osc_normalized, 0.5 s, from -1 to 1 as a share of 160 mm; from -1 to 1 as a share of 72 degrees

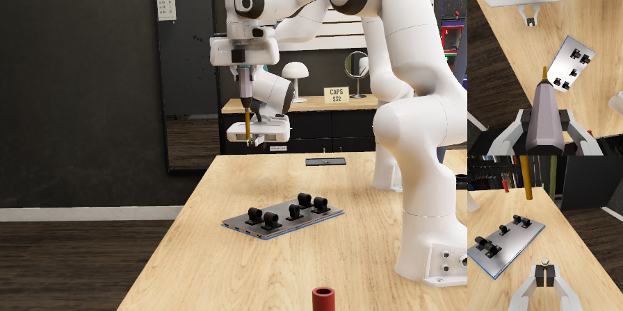R 500 -268 171, 21 94 -28, 98 -22 0, 3. L 499 -133 391, -1 -1 -100, -96 29 1, 33. Camera 285 1829 600, 13 -97 -22, -99 -12 -5

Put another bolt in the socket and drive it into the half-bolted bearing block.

[0.103, 0.562, 0.020, 0.046, -0.013, -0.012, 1.00, 0.094, -0.097, -0.011, 0.001, -0.003, -0.017, 0.43]
